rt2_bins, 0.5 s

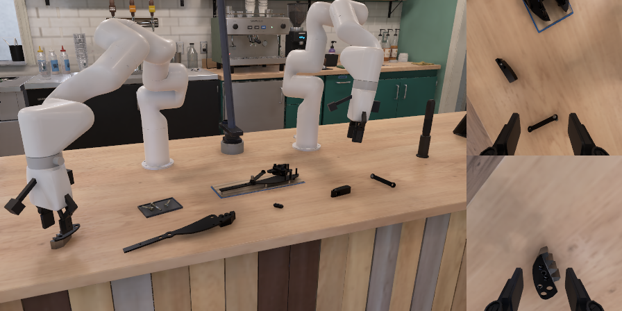R 563 -636 826, 0 0 -100, -69 -72 0, 55. L 450 289 928, 3 -14 -99, -92 38 -8, 61. Camera 1464 -474 1268, -90 29 -32, 31 95 -1

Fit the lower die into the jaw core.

0 127 129 108 127 126 128 99 128 128 128 128 128 128 79
